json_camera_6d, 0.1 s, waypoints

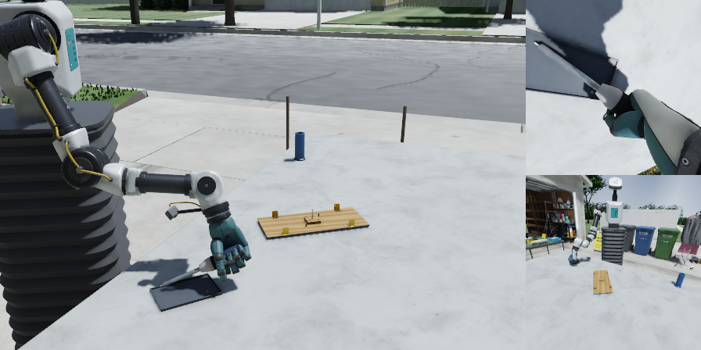R -72 236 1190, 26 74 -62, 21 58 79, 0, tips 35 64 102, 20 38 67, 5 35 68, -10 32 63, -23 34 57. Base. Camera 692, -1 -94 -35
{"arm": {"position": [-0.072, 0.236, 1.190], "rotation": [-0.942, 0.334, 0.010, 0.214, 0.581, 0.785], "gripper": 0.000, "thumb": [0.035, 0.064, 0.102], "index": [0.020, 0.038, 0.067], "middle": [0.005, 0.035, 0.068], "ring": [-0.010, 0.032, 0.063], "little": [-0.023, 0.034, 0.057]}, "base": [0.000, 0.000, 0.000]}

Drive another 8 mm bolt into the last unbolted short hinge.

{"arm": {"position": [-0.072, 0.235, 1.190], "rotation": [-0.945, 0.326, 0.019, 0.216, 0.581, 0.785], "gripper": 0.000, "thumb": [0.035, 0.065, 0.102], "index": [0.021, 0.047, 0.058], "middle": [0.005, 0.044, 0.060], "ring": [-0.010, 0.042, 0.050], "little": [-0.023, 0.043, 0.052]}, "base": [0.000, 0.000, 0.000]}
